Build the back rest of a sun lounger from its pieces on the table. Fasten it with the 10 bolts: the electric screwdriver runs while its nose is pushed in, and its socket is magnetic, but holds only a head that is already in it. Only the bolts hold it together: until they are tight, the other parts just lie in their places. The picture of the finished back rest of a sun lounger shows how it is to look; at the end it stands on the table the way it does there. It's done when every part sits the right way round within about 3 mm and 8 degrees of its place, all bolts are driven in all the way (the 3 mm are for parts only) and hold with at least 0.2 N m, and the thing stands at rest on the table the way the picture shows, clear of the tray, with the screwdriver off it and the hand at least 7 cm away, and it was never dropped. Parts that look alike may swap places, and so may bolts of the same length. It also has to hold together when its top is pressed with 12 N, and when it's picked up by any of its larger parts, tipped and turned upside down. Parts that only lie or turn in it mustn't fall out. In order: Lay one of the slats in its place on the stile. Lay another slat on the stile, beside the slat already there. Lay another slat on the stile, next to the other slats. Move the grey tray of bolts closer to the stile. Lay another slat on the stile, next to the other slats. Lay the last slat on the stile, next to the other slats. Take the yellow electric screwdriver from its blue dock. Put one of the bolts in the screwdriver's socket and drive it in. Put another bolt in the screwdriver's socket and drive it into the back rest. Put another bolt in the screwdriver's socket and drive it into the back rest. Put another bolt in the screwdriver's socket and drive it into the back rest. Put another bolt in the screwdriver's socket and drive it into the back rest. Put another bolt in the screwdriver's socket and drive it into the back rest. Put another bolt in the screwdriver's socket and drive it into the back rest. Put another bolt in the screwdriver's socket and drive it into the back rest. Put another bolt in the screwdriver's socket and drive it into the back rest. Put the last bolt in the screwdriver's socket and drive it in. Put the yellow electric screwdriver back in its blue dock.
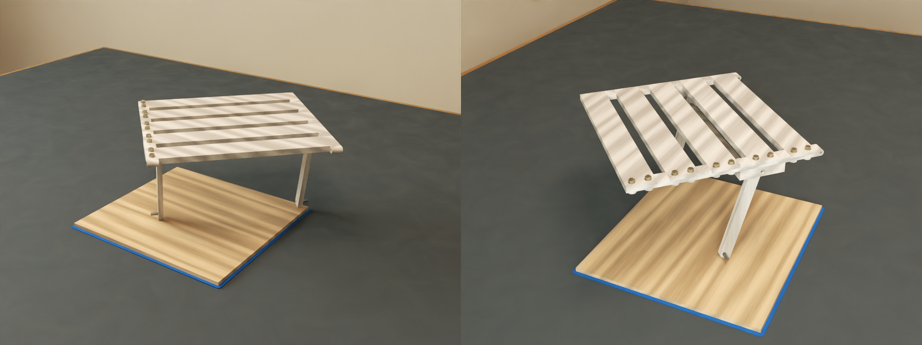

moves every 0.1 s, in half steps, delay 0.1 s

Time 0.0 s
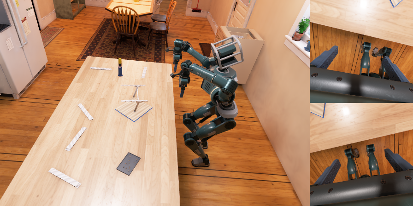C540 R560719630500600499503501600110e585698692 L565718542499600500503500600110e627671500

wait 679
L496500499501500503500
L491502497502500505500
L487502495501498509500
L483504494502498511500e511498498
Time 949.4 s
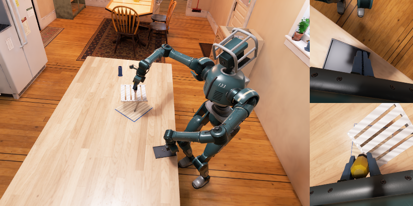C540 R481730562472596508530500595028e535678621 L558793464529595511537500407002e606708434

hold
R499510502
hold
hold
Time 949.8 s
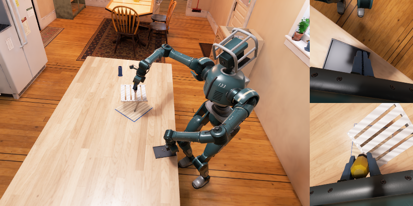C540 R481730562472596508530501595028e535678621 L558793464529595511537500407002e606708434

hold
hold
hold
hold
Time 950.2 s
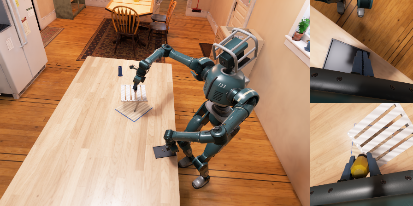C540 R481730562472596508530501595028e535678621 L558793464529595511537500407002e606708434

hold
hold
hold
hold
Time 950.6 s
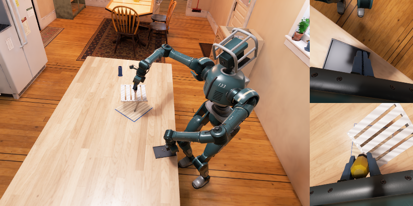C540 R481730562472596508530501595028e535678621 L558793464529595511537500407002e606708434

hold
hold
hold
hold
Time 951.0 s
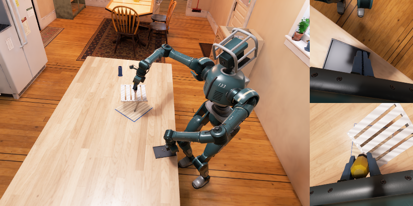C540 R481730562472596508530501595028e535678621 L558793464529595511537500407002e606708434

hold
hold
hold
hold
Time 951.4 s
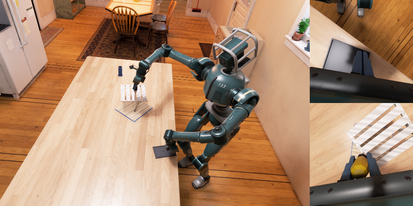C540 R481730562472596508530501595028e535678621 L558793464529595511537500407002e606708434

hold
hold
hold
hold
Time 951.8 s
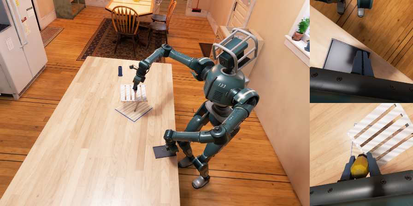C540 R481730562472596508530501595028e535678621 L558793464529595511537500407002e606708434

hold
hold
hold
hold
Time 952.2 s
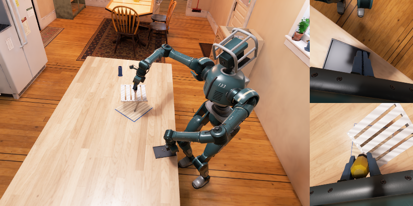C540 R481730562472596508530501595028e535678621 L558793464529595511537500407002e606708434

hold
hold
hold
hold
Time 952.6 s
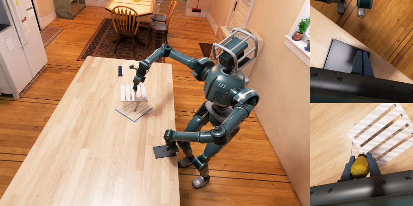C540 R481730562472596508530501595028e535678621 L558793464529595511537500407002e606708434

hold
L500496500
L500488500
R500510500 L497476501503504503500
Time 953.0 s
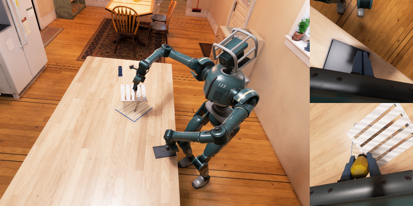C540 R481730562472596508530501595028e535678621 L558792464529595511537500407002e606708434

L494466504506510506500
L487456512511520510500
L477452522516528514500
R499510502 L468456531519534519500
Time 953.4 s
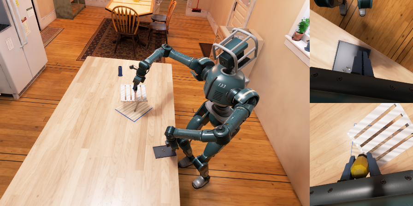C540 R481730562472596508530501595028e535678621 L555782466523596515523510403002e608703431

L461462537518538521500
R498510499 L455468543518540521500
L451470546515538523500
R500510500 L451474546515534523500e481494517
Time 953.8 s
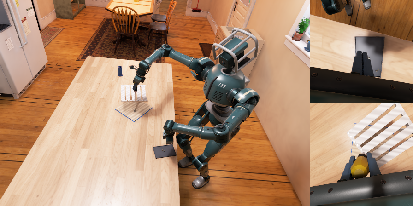C540 R481731562473596508530500595028e535678620 L546775475512597522492523403002e605702433

R500510500 L451476546513534522500
L451478546511534523500
R498510499 L453480549510532525500
L453484549510532525500
